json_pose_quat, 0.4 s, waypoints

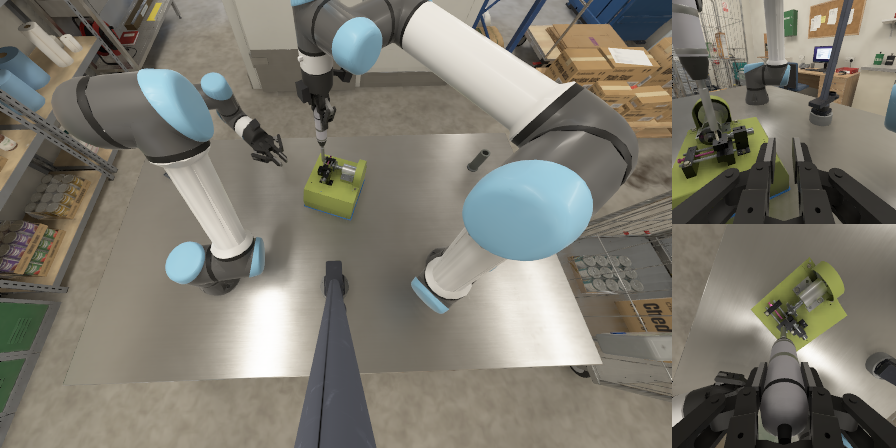R 432 25 359, 0 0 -100, -87 -50 0, 34. L 419 180 204, -70 -70 -12, -70 71 0, 17. Camera -102 -2 840, 39 -1 -92, -3 -100 0
{"right": {"position": [0.432, 0.025, 0.359], "rotation": [0.000, 0.866, -0.500, -0.001], "gripper": 0.034}, "left": {"position": [0.419, 0.180, 0.204], "rotation": [0.612, 0.285, -0.693, 0.252], "gripper": 0.017}}

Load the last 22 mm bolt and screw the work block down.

{"right": {"position": [0.431, 0.023, 0.356], "gripper": 0.024}}
